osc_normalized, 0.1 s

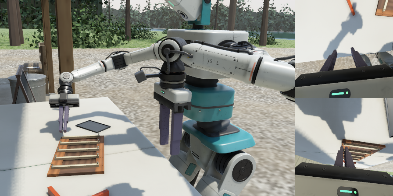R 580 -216 809, 16 69 -70, -98 22 0, 6. L 340 330 938, 0 0 -100, 0 -100 0, 56. Base. Camera 656 948 1257, -36 -90 -26, -93 37 2

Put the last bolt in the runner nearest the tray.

[-0.001, -0.003, -0.010, -0.002, -0.011, 0.001, 1.00, 0.000, 0.000, 0.000, 0.000, 0.000, 0.000, 0.13, 0.000, 0.000, 0.000]
